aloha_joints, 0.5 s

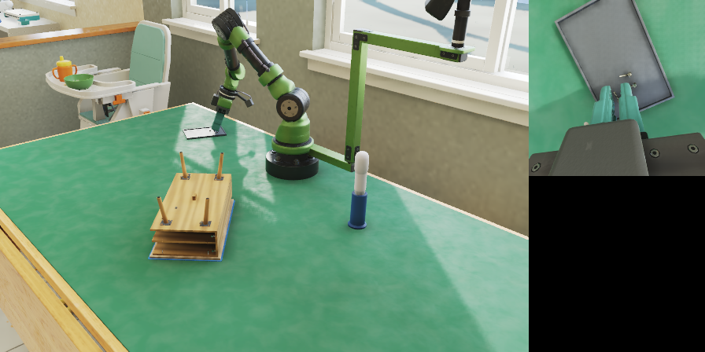R joints 59 41 -51 116 55 60 -132, -7 -418 30, 27 -22 -94, -63 -77 0, 11. Camera 1105 1139 717, -59 -68 -42, -76 66 0
[1.033, 0.711, -0.883, 2.027, 0.965, 1.044, -2.301, 0.12]

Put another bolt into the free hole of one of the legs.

[0.987, 0.780, -0.949, 2.028, 1.025, 1.104, -2.352, 0.12]
